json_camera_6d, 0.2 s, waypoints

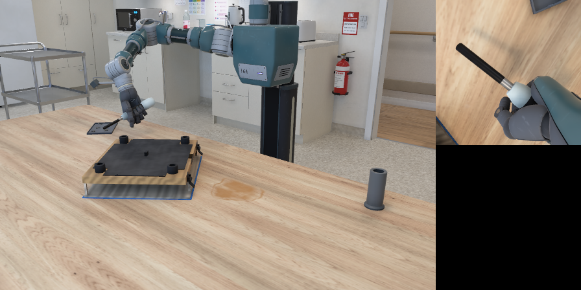R -285 -80 1480, 55 65 -52, -12 68 73, 0, tips 35 64 103, 20 38 67, 5 36 68, -9 33 63, -22 31 60. Base. Camera 472, -1 -95 -32
{"arm": {"position": [-0.285, -0.080, 1.480], "rotation": [-0.824, 0.338, -0.455, -0.122, 0.677, 0.725], "gripper": 0.000, "thumb": [0.035, 0.064, 0.103], "index": [0.020, 0.038, 0.067], "middle": [0.005, 0.036, 0.068], "ring": [-0.009, 0.033, 0.063], "little": [-0.022, 0.031, 0.060]}, "base": [0.000, 0.000, 0.000]}

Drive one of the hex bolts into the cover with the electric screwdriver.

{"arm": {"position": [-0.295, -0.083, 1.530], "rotation": [-0.814, 0.360, -0.457, -0.184, 0.586, 0.789], "gripper": 0.000, "thumb": [0.034, 0.065, 0.102], "index": [0.021, 0.046, 0.057], "middle": [0.005, 0.044, 0.060], "ring": [-0.010, 0.042, 0.054], "little": [-0.022, 0.039, 0.047]}, "base": [0.000, 0.000, 0.001]}
